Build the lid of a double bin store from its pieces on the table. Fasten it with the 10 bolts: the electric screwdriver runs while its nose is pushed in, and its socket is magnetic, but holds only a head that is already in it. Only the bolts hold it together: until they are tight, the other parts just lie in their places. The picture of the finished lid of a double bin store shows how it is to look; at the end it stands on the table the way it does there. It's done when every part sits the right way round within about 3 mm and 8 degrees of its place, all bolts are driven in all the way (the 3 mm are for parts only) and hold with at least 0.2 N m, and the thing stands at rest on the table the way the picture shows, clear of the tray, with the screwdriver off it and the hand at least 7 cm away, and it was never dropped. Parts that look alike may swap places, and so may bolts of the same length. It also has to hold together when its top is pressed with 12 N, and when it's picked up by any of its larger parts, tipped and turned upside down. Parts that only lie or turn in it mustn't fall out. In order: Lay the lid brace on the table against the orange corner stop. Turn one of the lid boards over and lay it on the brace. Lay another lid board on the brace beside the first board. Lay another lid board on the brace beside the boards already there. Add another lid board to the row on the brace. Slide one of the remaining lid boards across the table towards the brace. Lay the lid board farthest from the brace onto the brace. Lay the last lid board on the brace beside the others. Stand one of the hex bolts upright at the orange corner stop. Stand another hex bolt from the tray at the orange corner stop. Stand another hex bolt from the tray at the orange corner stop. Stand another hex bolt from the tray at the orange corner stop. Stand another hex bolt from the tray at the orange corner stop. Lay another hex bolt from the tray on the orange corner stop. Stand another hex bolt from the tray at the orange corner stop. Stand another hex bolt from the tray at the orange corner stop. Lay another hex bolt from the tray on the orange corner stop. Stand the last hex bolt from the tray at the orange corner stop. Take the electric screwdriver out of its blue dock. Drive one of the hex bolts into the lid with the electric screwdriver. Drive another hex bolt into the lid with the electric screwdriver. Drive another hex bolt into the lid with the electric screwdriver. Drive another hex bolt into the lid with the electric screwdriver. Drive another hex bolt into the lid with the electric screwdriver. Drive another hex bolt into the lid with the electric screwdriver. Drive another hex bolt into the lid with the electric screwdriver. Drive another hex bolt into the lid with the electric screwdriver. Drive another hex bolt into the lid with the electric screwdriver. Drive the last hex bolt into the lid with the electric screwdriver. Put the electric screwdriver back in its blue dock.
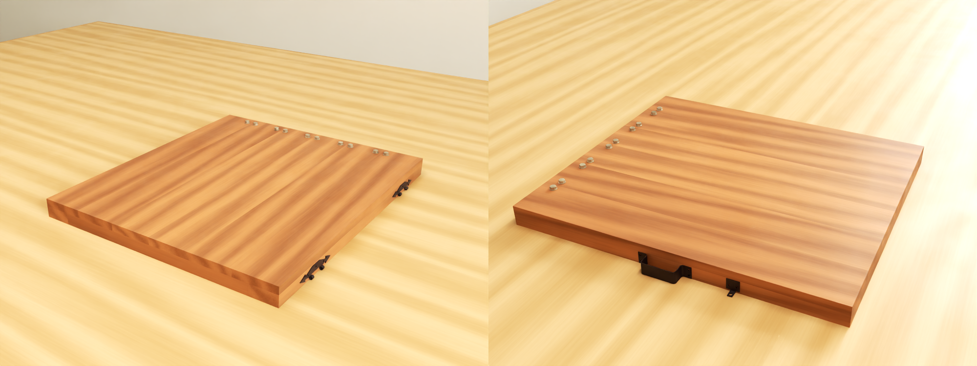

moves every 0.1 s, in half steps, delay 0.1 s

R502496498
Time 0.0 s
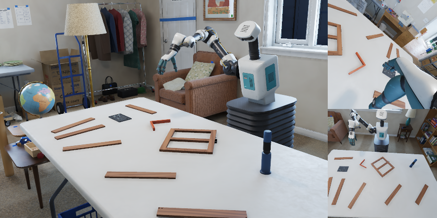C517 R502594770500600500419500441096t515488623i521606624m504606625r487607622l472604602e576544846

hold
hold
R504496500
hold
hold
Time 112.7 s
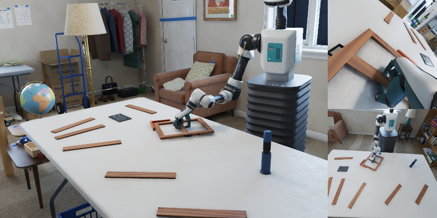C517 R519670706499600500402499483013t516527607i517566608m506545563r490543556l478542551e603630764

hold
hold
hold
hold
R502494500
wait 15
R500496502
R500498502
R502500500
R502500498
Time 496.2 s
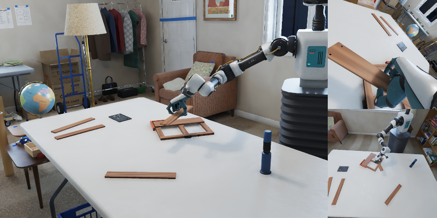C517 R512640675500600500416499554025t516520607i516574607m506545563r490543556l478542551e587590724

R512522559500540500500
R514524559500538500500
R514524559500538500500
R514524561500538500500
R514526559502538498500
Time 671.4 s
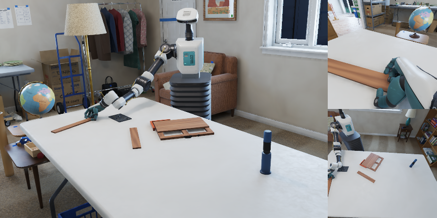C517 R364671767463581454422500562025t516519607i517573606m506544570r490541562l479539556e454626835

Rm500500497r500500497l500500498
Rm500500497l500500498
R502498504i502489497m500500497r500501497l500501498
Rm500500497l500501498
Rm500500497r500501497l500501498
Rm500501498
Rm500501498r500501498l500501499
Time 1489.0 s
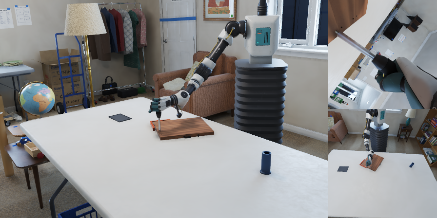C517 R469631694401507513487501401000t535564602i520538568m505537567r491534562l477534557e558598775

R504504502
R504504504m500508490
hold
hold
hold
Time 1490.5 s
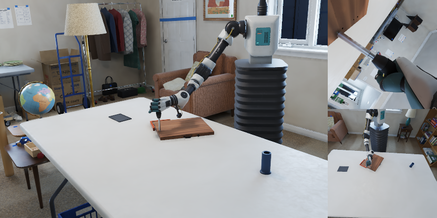C517 R469631694401507513487500401000t535564602i520538568m506537567r491534562l477534557e558598775

hold
hold
R504504502
hold
hold
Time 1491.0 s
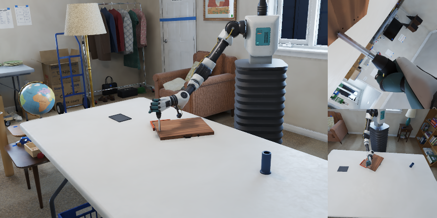C517 R469631694401507513487500401000t535564602i520538568m506537567r491534562l477534557e558598774

R504504502l499509494
hold
R506504502
R506504502
hold
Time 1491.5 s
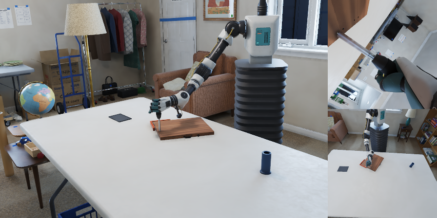C517 R469632694401507513487501401000t535564602i520538568m506537567r491534562l477534558e558598774

R504504502
hold
R504504502
hold
R504504502l500508493
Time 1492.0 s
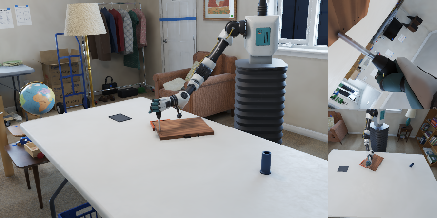C517 R469632694401507513487501401000t535564602i520538568m506537567r491534562l477534558e558598774

hold
hold
R504504502
hold
hold
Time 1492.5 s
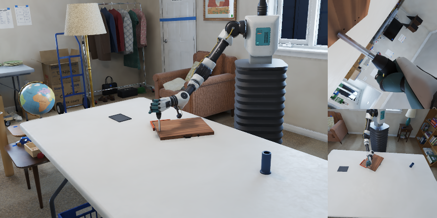C517 R469632694401507513487501401000t535564602i520538568m506537567r491534562l477534557e558598774

hold
R504504502
hold
R504504504
Rm499508490
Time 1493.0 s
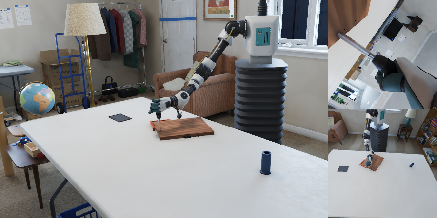C517 R469632694401507513487501401000t535564602i520538568m506537567r491534562l477534557e558598774

hold
R504504502i501509489
hold
Rm500508489
hold
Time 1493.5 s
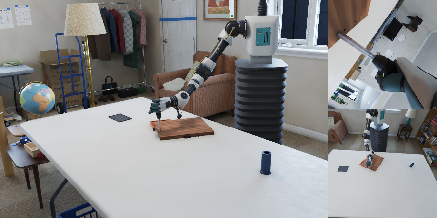C517 R469632694401507513487500401000t535564602i520538568m505537567r491534562l477534557e558598774

hold
Rm501508489l501509493
hold
hold
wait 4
R500504500502500498500l499508493
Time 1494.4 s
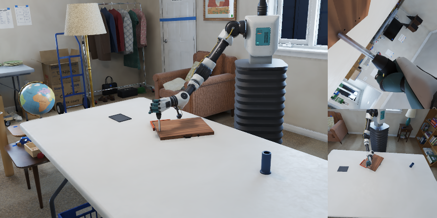C517 R469632694401507513487500401000t535564602i520538568m506537567r491534562l478534557e558598774

R492504497505500490500
R482506493507500482500
R473510490510502473500l500509494
R469514490512502469500
R471516492512500469500
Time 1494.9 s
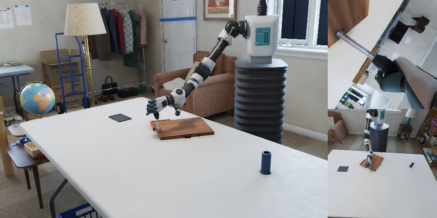C517 R463635692404524515487509401000t535564602i520538568m506537567r491534562l477534557e557595769

R473516492510500469500
R477516491508500471500
R486510493507500480500
R496500496503498488500m500508490
R502492500
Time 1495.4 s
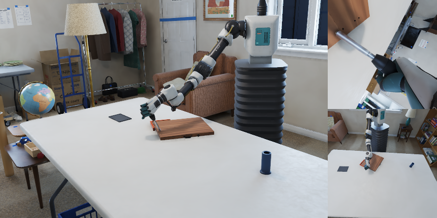C517 R457640690411542517490518402000t535564602i520538568m506537567r491534562l477534557e556591759

hold
hold
hold
hold
hold
hold
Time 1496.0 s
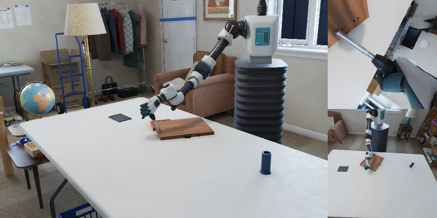C517 R457639690411543516491518402000t535564602i520538568m506537567r491534562l477534557e556591759

hold
hold
hold
Ri502509490
hold
hold
Rm499508489
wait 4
Rm500508489l499508493
hold
hold
hold
Ri501509489
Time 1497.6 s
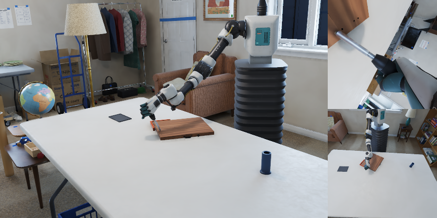C517 R457639690411543516491518402000t535564602i520538568m505537567r491534562l477534557e556591759

hold
Rm501508490
Rl500509494
hold
hold
hold
hold
Rr499509489
hold
Ri501509490m500508490
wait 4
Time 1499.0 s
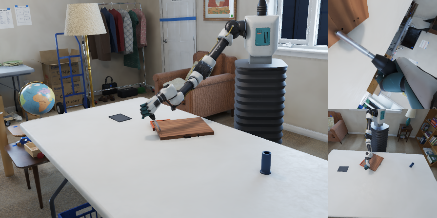C517 R457639690411543516491518402000t535564602i520538568m506537567r490534562l477534557e556591759

Rr500509490
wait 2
R504490502500500500500
R508476503498500506500m499508490
R513466509497500510500
R509466519497502510500
R506470528497502510500r499509490l500509494
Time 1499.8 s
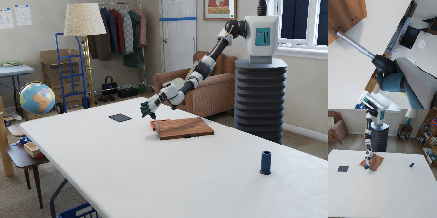C517 R458636691409539516490516402000t535564602i520538568m505537567r491534562l477534557e556593765

R504474534495500514500
R509476540493500520500m500508490
R513476543492500525500
R515478543492500525500
R515480539493500522500
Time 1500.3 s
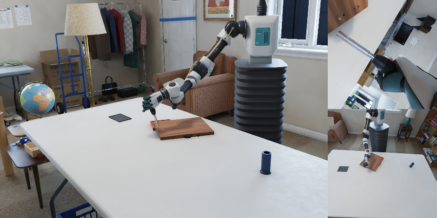C517 R460629701404522514487508401000t535564602i520538568m505537567r491534562l477534557e553594780

R514482535493500520500
R512486531493500518500m501508490
R512492527495500514500
R510496523497500512500
R507496520499500510500
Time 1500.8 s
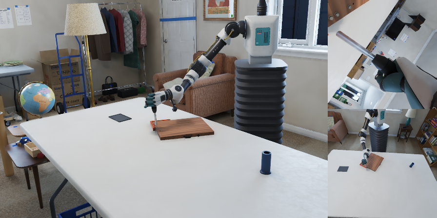C517 R462627708401508513487501401000t535564602i520538568m506537567r491534562l477534557e552594789

R505500514498500506500
R503500508
hold
R502498502
hold
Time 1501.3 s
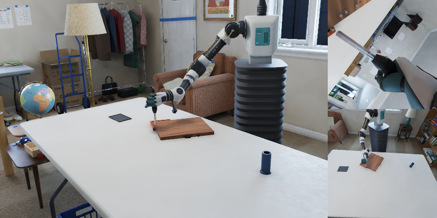C517 R463628710401505513487500401000t535564602i520538568m506537567r491534562l477534557e552594791

Rm500508489
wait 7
Rm499508490
Rl500508493
hold
hold
hold
Rm500508490
hold
hold
hold
hold
Rm501508490
hold
Rl499509494
hold
R502498500
R500500498l500509494
R498504498
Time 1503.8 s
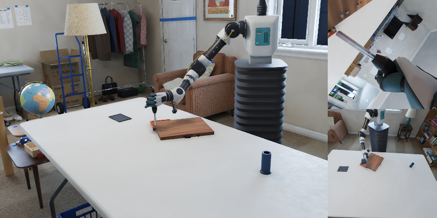C517 R462628710401505513487500401000t535564602i520538568m506537567r491534562l477534557e552594790

R500506498
R502506498
R502504500m500508490
R502502500
hold
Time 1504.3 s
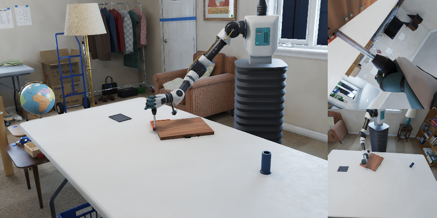C517 R462631710401505513487500401000t535564602i520538568m506537567r491534562l477534557e553594788

hold
hold
hold
hold
hold
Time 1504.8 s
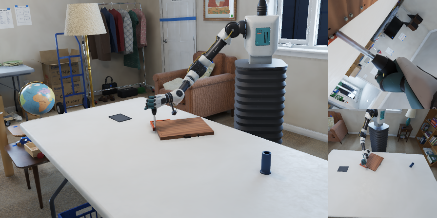C517 R462631710401505513487500401000t535564602i520538568m506537567r491534562l477534557e553594788

Rm499508489
Ri502509490
hold
hold
hold
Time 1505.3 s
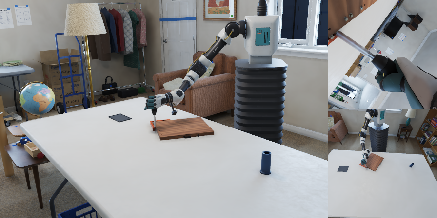C517 R462631710401506513487500401000t535564602i520538568m505537567r491534562l477534557e553594788

hold
Rm500508490
hold
R500500500
R500502500m501508490
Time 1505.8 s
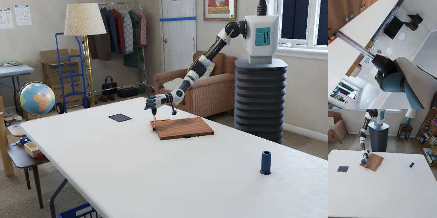C517 R462631710401506513487500401000t535564602i520538568m505537567r491534562l477534557e553594788

R500506500
R502506500
R502504500i501509490
hold
hold
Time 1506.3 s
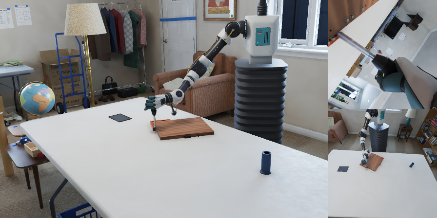C517 R461632710401507513487500401000t535564602i520538568m506537567r491534562l477534557e553594787

hold
R506496502
hold
R506494500
Ri501509489m500508489
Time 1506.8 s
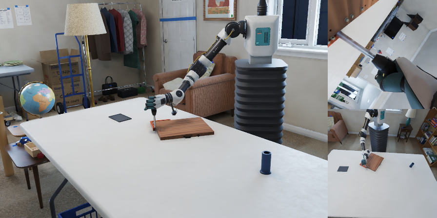C517 R462632710401506513487500401000t535564602i520538568m506537567r491534562l477534557e553594788

hold
hold
Rr500509491
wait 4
Rr499509490
Rl499508493
hold
hold
Rm499508489
hold
hold
Rl500509494
hold
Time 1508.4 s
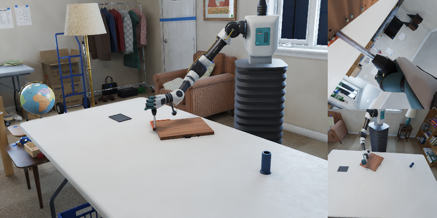C517 R462631710401506513487500401000t535564602i520538568m505537567r491534562l477534557e553594788

Rm500508490
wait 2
R504494500m501508490
R504490500
R504484500
R502476500
R502472500
R502470500l500509493
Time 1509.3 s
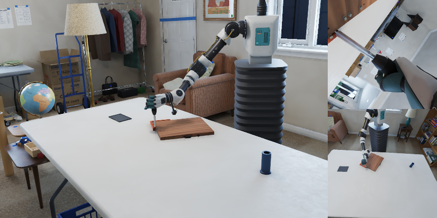C517 R462629710401505513487500401000t535564602i520538568m506537567r491534562l477534557e552594789

R508472503
R515478509
R521488513498500502500
R521494515l500509494
R519500511
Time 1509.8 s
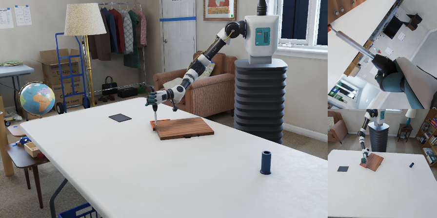C517 R464625712401504513487500401000t535564602i520538568m506537567r491534562l477534557e552593794

R515502509m500508490
hold
hold
hold
hold
hold
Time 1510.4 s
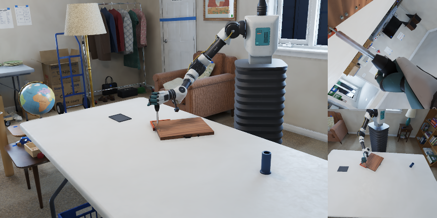C517 R466626713401504513487499401000t535564602i520538568m506537567r491534562l477534557e552593796

hold
Ri502509490m499508489
hold
Rr500509489
hold
hold
Ri501509490
Rm500508490r499509490
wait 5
Rm501508490
hold
hold
hold
hold
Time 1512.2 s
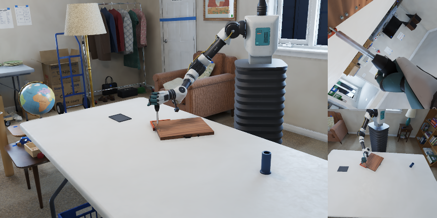C517 R466626713401504513487499401000t535564602i520538568m506537567r491534562l477534557e552593796

hold
Rm500508490
hold
Rl499508494
hold
hold
hold
Rl500509494
Rm499508490
hold
hold
hold
Ri501509490
hold
Rm500508490
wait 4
Rm501508490
hold
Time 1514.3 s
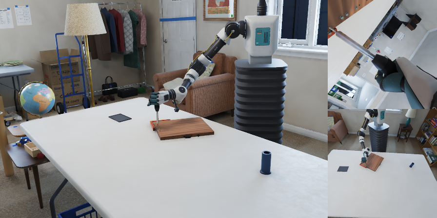C517 R466626713401504513487499401000t535564602i520538568m505537567r491534562l477534557e552593796

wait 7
Rm500508490
hold
hold
hold
hold
hold
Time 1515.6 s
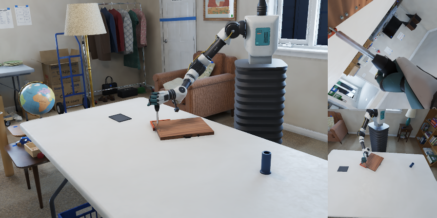C517 R466626713401504513487499401000t535564602i520538568m506537567r491534562l477534557e552593796

Rm499508489
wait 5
Rm500508490
hold
hold
hold
Rm501508490
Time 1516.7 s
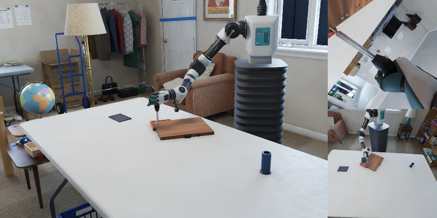C517 R466626713401504513487499401000t535564602i520538568m506537567r491534562l477534557e552593796

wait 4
Rl500509493
hold
hold
Rm500508490l500509494
hold
hold
hold
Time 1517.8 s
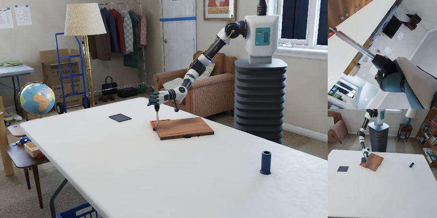C517 R466626713401504513487499401000t535564602i520538568m506537567r491534562l477534557e552593796

hold
Ri501509489
hold
Rm499508490
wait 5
Rm500508490
Rr499509491
hold
hold
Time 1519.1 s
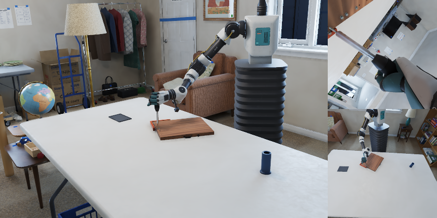C517 R466626713401504513487499401000t535564602i520538568m505537567r490534562l477534557e552593796

hold
Rm501508490r499509490
Ri502509490
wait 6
Rm500508489
hold
Ri501509490
Rr500509490
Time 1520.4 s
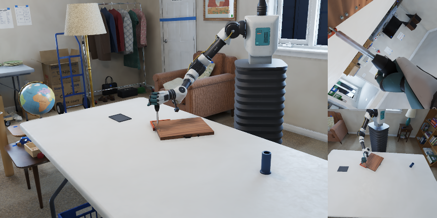C517 R466626713401504513487499401000t535564602i520538568m506537567r491534562l477534557e552593796

Rl499509494
hold
Rm499508489
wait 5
Rm500508489
hold
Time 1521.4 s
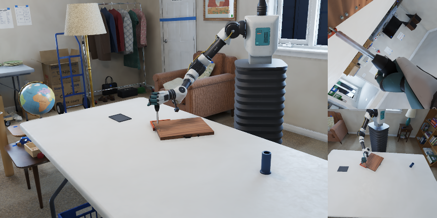C517 R466626713401504513487499401000t535564602i520538568m506537567r491534562l477534557e552593796

hold
Rr499509489
hold
Ri501509489m501508489
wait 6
Rm500508490
hold
hold
Rl500508493
hold
hold
hold
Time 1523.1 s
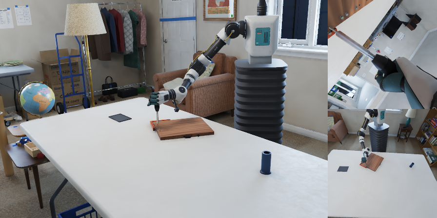C517 R466626713401504513487499401000t535564602i520538568m506537567r491534562l477534557e552593796

Ri501509490l500509494
hold
Rr499509490
Rm499508490
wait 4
Rm500508490
hold
R502498500r500509490
R502500500l500509494
R502504500
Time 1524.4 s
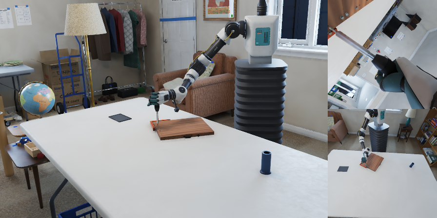C517 R466627713401504513487499401000t535564602i520538568m505537567r491534562l477534557e552593795

R504502498m501508490
R504502498
R502498500
hold
hold
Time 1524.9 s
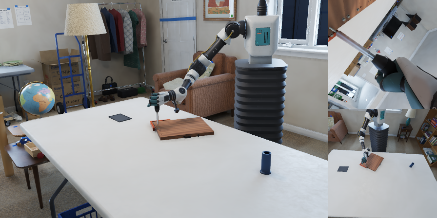C517 R466627713401504513487499401000t535564602i520538568m506537567r491534562l477534557e553594795

hold
hold
hold
Rm500508490
Rr499509491
hold
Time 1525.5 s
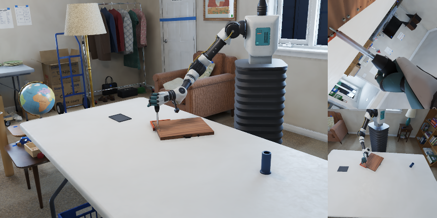C517 R466627713401505513487499401000t535564602i520538568m506537567r491534562l477534557e553594795

hold
hold
Ri502509490
hold
Rr499509490
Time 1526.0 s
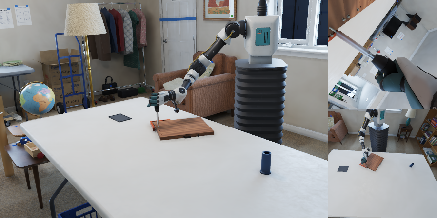C517 R466627713401505513487499401000t535564602i520538568m506537567r491534562l477534557e553594795

R502494500m499508490l499509494
R502490500
hold
hold
R504496498i501509490
